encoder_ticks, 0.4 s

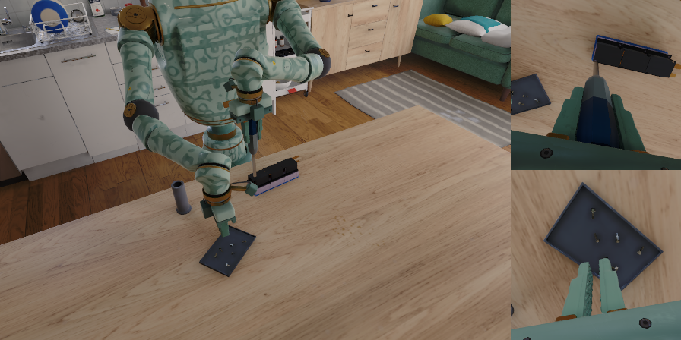R joints 62 20 -56 54 85 -105 152, 585 -223 835, 0 0 -100, 100 -7 0, 10. L joints 72 0 -68 87 116 -139 -45, 430 -50 987, -1 0 -100, -7 100 0, 29. Torso joints 356. Base. Camera 1171 -382 1517, -71 32 -63, 45 89 -5
2751,2272,1416,2659,3016,858,3782,10,2865,2051,1269,3041,3373,470,1536,29,356,0,0,2048

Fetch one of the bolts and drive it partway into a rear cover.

2744,2261,1419,2635,2992,883,3886,10,2867,2051,1268,3042,3375,470,1538,0,356,0,0,2048
